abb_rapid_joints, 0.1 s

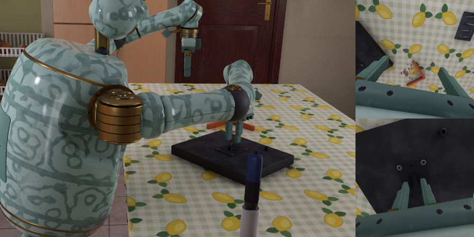R joints 106 -5 -86 59 -131 114 4, 594 55 78, 0 0 -100, 36 -93 0, 26. L joints 124 56 -85 83 153 -141 60, 569 380 233, 0 0 -100, 40 92 0, 110. Torso joints 165. Base. Camera -174 -1228 617, 39 87 -31, 92 -39 4
T_ROB_R: MoveAbsJ [106.0,-4.5,-85.8,58.5,-131.0,113.6,4.3], vmax, fine, tool0;
T_ROB_R: g_MoveTo 26.1;
T_ROB_L: MoveAbsJ [124.5,55.7,-85.4,82.5,152.5,-141.4,59.7], vmax, fine, tool0;
T_ROB_L: g_MoveTo 109.9;
Set_torso [164.5];
Set_base [0.0,0.0,0.0];

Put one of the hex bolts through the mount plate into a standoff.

T_ROB_R: MoveAbsJ [108.7,-4.7,-85.6,58.1,-129.7,115.7,3.1], vmax, fine, tool0;
T_ROB_L: MoveAbsJ [124.4,55.7,-85.4,82.5,152.5,-141.4,59.7], vmax, fine, tool0;
Set_base [-0.1,0.0,0.0];
